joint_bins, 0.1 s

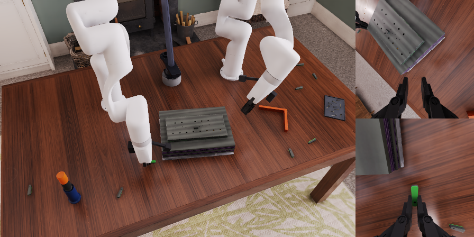R joints 19 7 -12 142 9 31 -73, 463 -278 810, 0 5 -100, 95 -30 -2, 9. L joints 48 -12 -37 138 27 49 -157, 451 178 946, 0 -46 -89, -48 78 -40, 26. Camera 1114 -387 1861, -60 23 -77, 35 94 1

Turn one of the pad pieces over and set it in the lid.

125 124 128 128 143 134 132 1 133 129 126 131 152 127 127 74
